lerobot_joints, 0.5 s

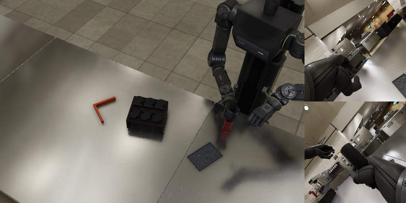R joints 6 0 -47 97 -58 -5 148, 443 182 160, 17 98 8, 98 -18 13, 0, tips 29 53 85, 17 32 62, 4 31 62, -8 27 59, -18 28 59. L joints 82 78 -82 126 32 -46 64, 548 270 286, 49 -7 -87, -86 12 -50, 2, tips 14 -29 91, 15 -50 92, 5 -36 62, -8 -34 56, -17 -33 50. Torso joints 698. Base. Camera 1361 515 1326, -45 -46 -76, -71 71 0
{"right_j1.pos": 6.1, "right_j2.pos": 0.0, "right_j3.pos": -47.1, "right_j4.pos": 96.9, "right_j5.pos": -57.9, "right_j6.pos": -4.8, "right_j7.pos": 148.4, "right_grip.pos": 0, "right_thumb_x.pos": 29.0, "right_thumb_y.pos": 52.9, "right_thumb_z.pos": 85.1, "right_index_x.pos": 16.9, "right_index_y.pos": 31.9, "right_index_z.pos": 62.1, "right_middle_x.pos": 4.4, "right_middle_y.pos": 30.8, "right_middle_z.pos": 61.9, "right_ring_x.pos": -7.9, "right_ring_y.pos": 27.1, "right_ring_z.pos": 59.3, "right_little_x.pos": -18.1, "right_little_y.pos": 27.8, "right_little_z.pos": 59.1, "left_j1.pos": 82.1, "left_j2.pos": 77.6, "left_j3.pos": -82.5, "left_j4.pos": 126.4, "left_j5.pos": 32.2, "left_j6.pos": -46.1, "left_j7.pos": 64.5, "left_grip.pos": 2, "left_thumb_x.pos": 14.2, "left_thumb_y.pos": -28.9, "left_thumb_z.pos": 90.7, "left_index_x.pos": 15.1, "left_index_y.pos": -50.2, "left_index_z.pos": 91.7, "left_middle_x.pos": 5.2, "left_middle_y.pos": -36.4, "left_middle_z.pos": 62.2, "left_ring_x.pos": -8.1, "left_ring_y.pos": -33.9, "left_ring_z.pos": 55.8, "left_little_x.pos": -17.4, "left_little_y.pos": -32.6, "left_little_z.pos": 49.8, "t1.pos": 698.4, "forward.pos": 0.0, "left.pos": 0.0, "turn_left.pos": 0.0}

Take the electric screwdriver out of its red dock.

{"right_j1.pos": 7.0, "right_j2.pos": 1.4, "right_j3.pos": -48.2, "right_j4.pos": 97.4, "right_j5.pos": -57.1, "right_j6.pos": -6.1, "right_j7.pos": 148.5, "right_grip.pos": 0, "right_thumb_x.pos": 28.2, "right_thumb_y.pos": 60.0, "right_thumb_z.pos": 82.5, "right_index_x.pos": 16.9, "right_index_y.pos": 37.9, "right_index_z.pos": 47.1, "right_middle_x.pos": 4.4, "right_middle_y.pos": 36.8, "right_middle_z.pos": 46.8, "right_ring_x.pos": -8.9, "right_ring_y.pos": 36.1, "right_ring_z.pos": 42.3, "right_little_x.pos": -17.9, "right_little_y.pos": 34.4, "right_little_z.pos": 37.9, "left_j1.pos": 82.1, "left_j2.pos": 77.5, "left_j3.pos": -82.5, "left_j4.pos": 126.4, "left_j5.pos": 32.1, "left_j6.pos": -46.3, "left_j7.pos": 64.6, "left_grip.pos": 3, "left_thumb_x.pos": 13.9, "left_thumb_y.pos": -28.2, "left_thumb_z.pos": 90.5, "left_index_x.pos": 14.9, "left_index_y.pos": -50.4, "left_index_z.pos": 91.8, "left_middle_x.pos": 5.1, "left_middle_y.pos": -36.4, "left_middle_z.pos": 62.2, "left_ring_x.pos": -8.1, "left_ring_y.pos": -33.9, "left_ring_z.pos": 55.9, "left_little_x.pos": -17.3, "left_little_y.pos": -32.6, "left_little_z.pos": 49.8, "t1.pos": 698.4, "forward.pos": 0.1, "left.pos": -0.1, "turn_left.pos": 0.0}
